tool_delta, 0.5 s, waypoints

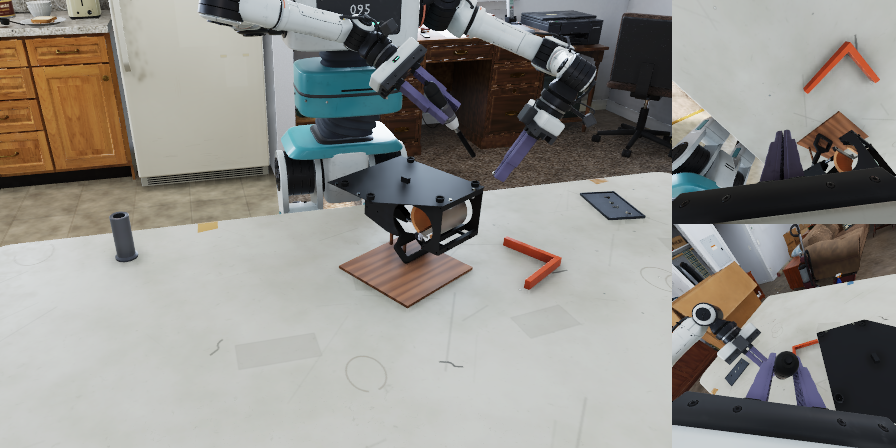R 235 363 1191, 73 54 -41, -68 52 -52, 30. L 372 515 1211, -48 88 1, -2 0 -100, 2. Base. Camera 659, 0 47 88, 100 0 0

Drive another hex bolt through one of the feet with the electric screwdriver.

R492501517500500500471 L470508507494497489498
